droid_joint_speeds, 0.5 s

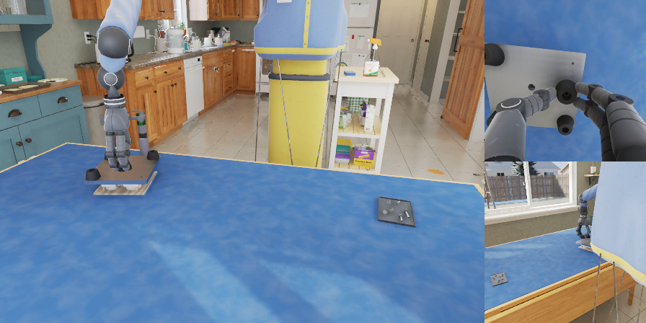R joints 89 36 -121 64 -60 12 104, 920 -430 111, 0 0 -100, 95 32 0, 30, tips 0 -26 177, 15 27 178, -15 25 178. Torso joints 856. Base. Camera 1792 206 522, -89 -25 -38, -27 96 0

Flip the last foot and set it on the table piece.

[-0.07, -0.06, 0.06, 0.05, 0.01, -0.09, 0.11, 0.90, 0.000, 0.000, 0.000, 0.000, 0.000, 0.000, 0.000, 0.000, 0.000, 0.020, 0.000, 0.000, 0.000]
